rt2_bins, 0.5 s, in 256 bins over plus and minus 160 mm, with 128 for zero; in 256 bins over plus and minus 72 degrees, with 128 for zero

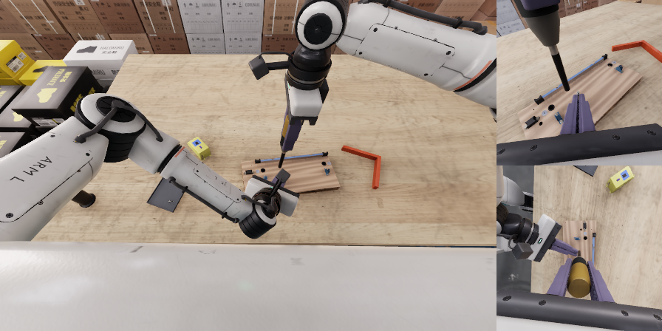R 448 -93 218, 1 1 -100, 100 -1 1, 34. L 432 -105 46, 71 -34 -62, -44 -90 0, 2. Base. Camera 138 0 599, 52 1 -86, 1 -100 0

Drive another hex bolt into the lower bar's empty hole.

0 126 116 122 128 128 128 207 128 128 129 128 128 128 249 128 128 128
